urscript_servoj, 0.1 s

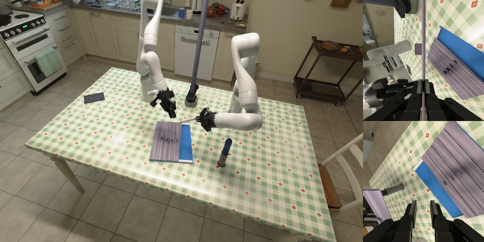R joints 82 12 58 129 -69 31 0, 385 -26 981, 29 50 -82, -41 -71 -58, 24. L joints 16 36 29 100 -52 98 -101, 398 134 1003, -42 -71 -57, 51 33 -79, 3. Camera 1116 223 1705, -68 -18 -71, -29 96 4
servoj([1.4287, 0.2118, 1.0185, 2.2558, -1.1975, 0.5375, 0.0085]) # right
rq_move(184) # right
servoj([0.2812, 0.6355, 0.5126, 1.7400, -0.9121, 1.7120, -1.7664]) # left
rq_move(245) # left

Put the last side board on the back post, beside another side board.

servoj([1.4264, 0.2121, 1.0176, 2.2562, -1.2009, 0.5392, 0.0128]) # right
servoj([0.2837, 0.7774, 0.4858, 1.6473, -1.0166, 1.7203, -1.8832]) # left
rq_move(255) # left
